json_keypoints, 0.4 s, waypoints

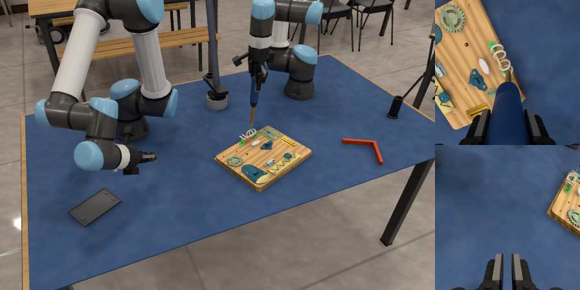R 421 -425 141, -47 64 -61, 59 74 32, 8. L 308 25 268, -1 -1 -100, -100 10 0, 32. Camera 1337 -579 925, -71 31 -63, 40 92 1
{"right": {"points": [477.0, -502.1, 214.6, 412.9, -435.7, 136.7, 429.4, -415.0, 145.8]}, "left": {"points": [308.3, 25.9, 387.8, 281.8, 27.7, 267.9, 333.6, 22.6, 267.7]}}

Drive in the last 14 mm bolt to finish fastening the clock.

{"right": {"points": [484.9, -538.8, 223.8, 430.1, -492.3, 126.6, 440.4, -467.3, 137.1]}, "left": {"points": [300.8, 64.2, 358.6, 289.9, 64.8, 238.7, 309.9, 64.0, 238.5]}}
